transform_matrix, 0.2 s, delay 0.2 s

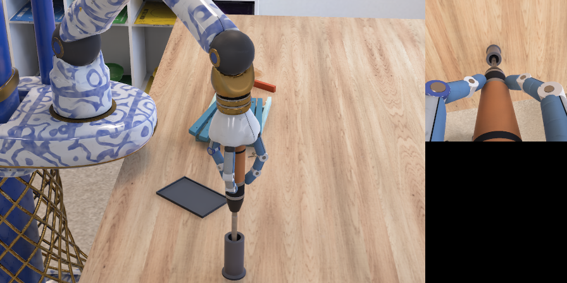R 446 -407 219, 4 4 -100, 77 -64 0, 29, tips 0 -23 145, 17 11 145, -21 11 145. Base. Camera 485 -1508 903, -6 87 -48, 100 7 0
matrix: 0.643 0.765 0.039 0.446 0.764 -0.644 0.039 -0.407 0.055 0.005 -0.998 0.219; gripper: 0.029; thumb: 0.000 -0.023 0.145; index: 0.017 0.011 0.145; middle: -0.021 0.011 0.145
base: 0.000 0.000 0.000

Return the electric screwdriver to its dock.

matrix: 0.643 0.765 0.039 0.445 0.764 -0.644 0.039 -0.406 0.054 0.005 -0.999 0.178; gripper: 0.014; thumb: -0.002 -0.003 0.135; index: -0.001 0.001 0.134; middle: 0.006 -0.008 0.127
